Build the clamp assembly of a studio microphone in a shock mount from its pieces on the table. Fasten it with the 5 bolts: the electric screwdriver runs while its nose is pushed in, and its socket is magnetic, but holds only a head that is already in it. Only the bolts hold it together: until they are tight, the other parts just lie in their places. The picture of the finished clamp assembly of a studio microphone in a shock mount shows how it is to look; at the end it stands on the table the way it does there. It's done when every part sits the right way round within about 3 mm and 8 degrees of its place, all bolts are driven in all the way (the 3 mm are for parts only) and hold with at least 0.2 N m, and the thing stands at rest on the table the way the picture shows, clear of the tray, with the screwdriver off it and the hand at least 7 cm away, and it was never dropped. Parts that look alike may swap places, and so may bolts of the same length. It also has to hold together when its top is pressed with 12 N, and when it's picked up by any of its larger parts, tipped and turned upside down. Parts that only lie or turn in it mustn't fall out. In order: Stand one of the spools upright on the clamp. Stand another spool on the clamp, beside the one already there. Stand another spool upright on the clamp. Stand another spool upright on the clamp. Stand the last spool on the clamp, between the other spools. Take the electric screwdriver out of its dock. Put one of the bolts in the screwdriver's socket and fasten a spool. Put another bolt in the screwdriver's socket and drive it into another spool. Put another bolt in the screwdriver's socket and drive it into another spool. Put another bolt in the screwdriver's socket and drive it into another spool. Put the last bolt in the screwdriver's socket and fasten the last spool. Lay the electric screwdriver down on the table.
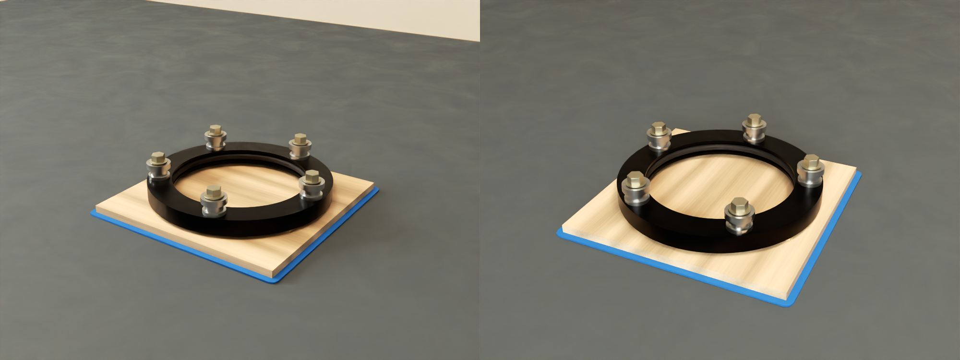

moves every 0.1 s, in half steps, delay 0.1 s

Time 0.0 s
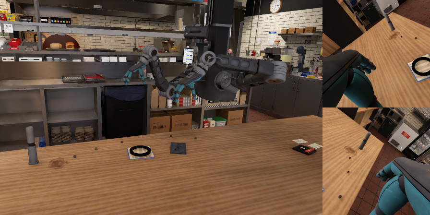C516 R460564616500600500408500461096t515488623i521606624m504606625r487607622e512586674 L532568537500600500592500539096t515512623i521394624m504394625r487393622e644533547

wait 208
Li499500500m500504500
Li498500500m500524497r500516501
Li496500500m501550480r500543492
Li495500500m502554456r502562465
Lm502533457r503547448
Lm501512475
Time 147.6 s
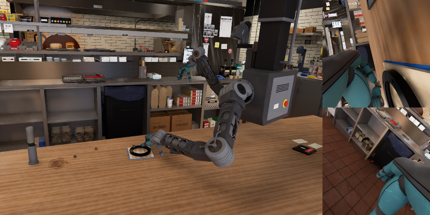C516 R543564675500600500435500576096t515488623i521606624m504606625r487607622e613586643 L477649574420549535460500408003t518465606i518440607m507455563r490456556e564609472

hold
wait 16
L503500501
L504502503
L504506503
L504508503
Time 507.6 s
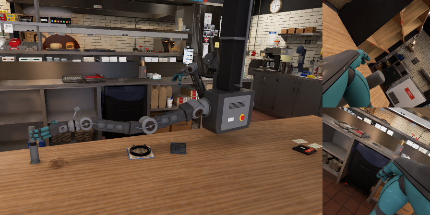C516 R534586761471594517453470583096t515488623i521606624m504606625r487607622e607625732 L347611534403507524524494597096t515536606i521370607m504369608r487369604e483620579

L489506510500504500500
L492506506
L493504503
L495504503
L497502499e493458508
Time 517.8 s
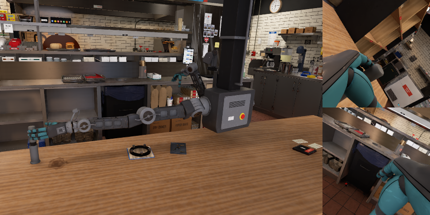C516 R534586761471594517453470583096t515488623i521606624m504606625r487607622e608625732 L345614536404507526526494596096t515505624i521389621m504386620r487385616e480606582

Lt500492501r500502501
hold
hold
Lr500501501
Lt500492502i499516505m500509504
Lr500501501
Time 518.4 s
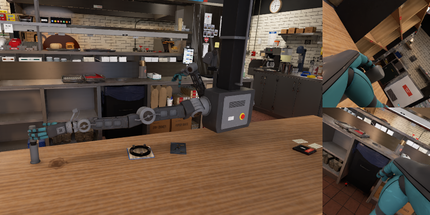C516 R534586761471594517453470583096t515488623i521606624m504606625r487607622e608625732 L345613536404507526526494596087t515494625i521393623m504390621r488387618e480606582

Lt500493502m500508504r500502501
Lt501493499i500514502m500508502r500502501
Li500512501r500502501
Lr500502501
Lt500497498i499510500m500504500r500502501
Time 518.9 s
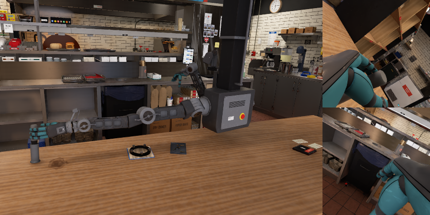C516 R534586761471594517453470583096t515488623i521606624m504606625r487607622e608625732 L344613536404507526526495596062t516482626i521407627m504402626r488390619e480606582

Lt500484495i499522498m500517499
Lr500502501
Lt500490497
Lt500491498i500514498m500510499
Lt501491498r500501501
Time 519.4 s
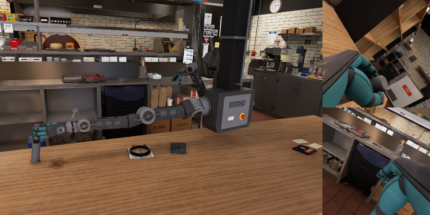C516 R534586761471594517453470583096t515488623i521606624m504606625r487607622e608625732 L344613536404507526526495596034t516469622i521423625m504417625r488392621e480606582

Lt501490497r500501501
Lt502488496i499511498m500507499r500502501
Lr500503501
Lr500503501
Lt502488497
hold
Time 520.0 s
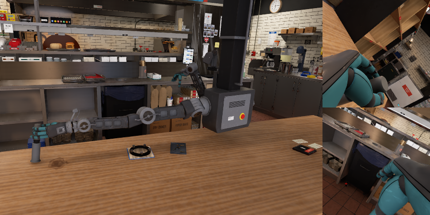C516 R534586761471594517453470583096t515488623i521606624m504606625r487607622e608625732 L344613536404507527526495596032t515470622i521426625m504419625r488396622e480606582

Lt503484495i500514497m500508499r500501500
L499500503t503481494i500516497m500509499r500502500
L501498502t503480493
L500494500t503479492i499517496m500510498
L499490498r500501500e503510496
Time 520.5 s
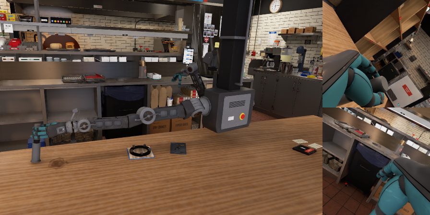C516 R534586761471594517453470583096t515488623i521606624m504606625r487607622e608625732 L345613536404507527526495596031t515469623i522426626m505420625r488398623e480606581

L501488497t504480493r500502500
L501486497e502504495
L501484497
L500490500r500502500
L503484501t504479492i499519496m500511498
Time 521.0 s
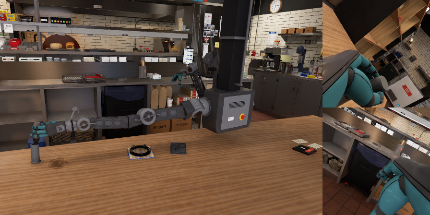C516 R534586761471594517453470583096t515488623i521606624m504606625r487607622e607625732 L345611535404508527526495596030t515468623i521426625m504420625r488400623e481607580

L501482502
L500482500r500502500
L499474498
L501468502m500511498
L502460504r500502500
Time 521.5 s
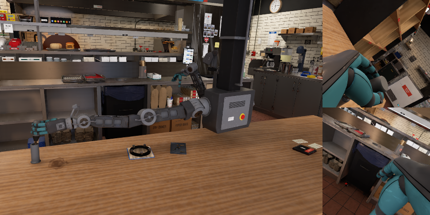C516 R534586761471594517453470583096t515488623i521606624m504606625r487607622e607625732 L345605535404507527526494596030t515468623i521426626m504420626r488403622e481608579

L503458505t505479492
L503452505t506479492
L503450507i499518496r500502500
L503446505
L504446503
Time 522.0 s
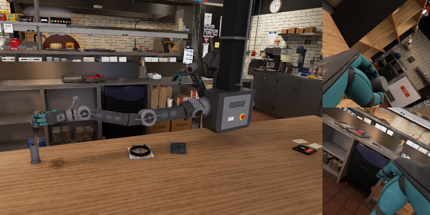C516 R534586761471594517453470583096t515488623i521606624m504606625r487607622e607625732 L346595536404507527526495596030t515469623i521427626m504421626r488405622e481609579

L504446503r499502500
L502458504
L500474500m500506498
L499488498t500477491r500502500
hold
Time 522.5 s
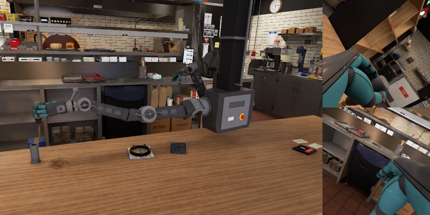C516 R534586761471594517453470583096t515488623i521606624m504606625r487607622e607625732 L347585537404507527526494596029t519469623i521427626m504424625r487408622e482603578

Lr500502499
Lr500502499
Lr500503500
Lr500504500
Lt500478492r500504500
Lr500504500
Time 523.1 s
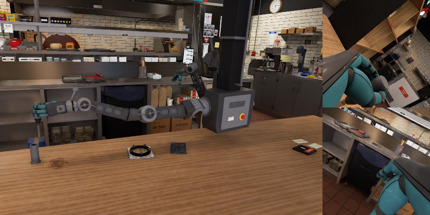C516 R534586761471594517453470583096t515488623i521606624m504606625r487607622e607625732 L346585537404507527526494596029t518469623i521427626m504423625r487412622e482603578

Lr500504500
Lt501477491r500504500
Lr500504500
Lm501507499r500504500
Lr500504499
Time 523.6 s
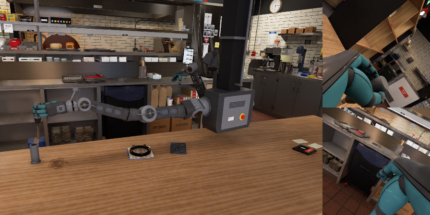C516 R534586761471594517453470583096t515488623i521606624m504606625r487607622e607625732 L347585537404507527526494596029t517469623i521427626m504423625r487418622e482603578

Li499517496
Lt501478491
Lt500477491i500517496r500503500
hold
hold
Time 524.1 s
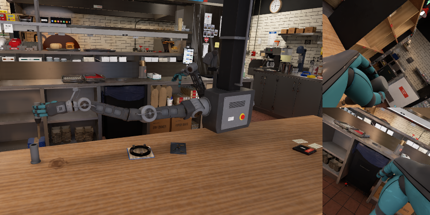C516 R534586761471594517453470583096t515488623i521606624m504606625r487607622e607625732 L347585537404507527526494596029t517469623i520427626m504423625r487420621e482603578

hold
hold
hold
hold
hold
hold
Lt500477491
hold
hold
hold
hold
Lt500477491
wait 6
Lt499477491
hold
hold
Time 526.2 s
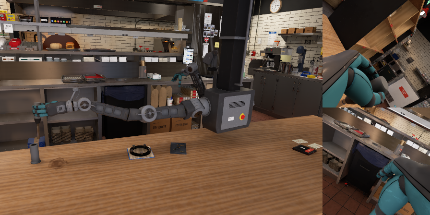C516 R534586761471594517453470583096t515488623i521606624m504606625r487607622e607625732 L347585537404507527526494596029t516469623i520427626m504423625r487420622e482603578

Lt500477491
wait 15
Lm500507498
hold
hold
Lt501477491
hold
hold
hold
hold
hold
hold
hold
hold
hold
hold
hold
hold
Li500516496
hold
hold
hold
L500496500
R500494500 L500490500
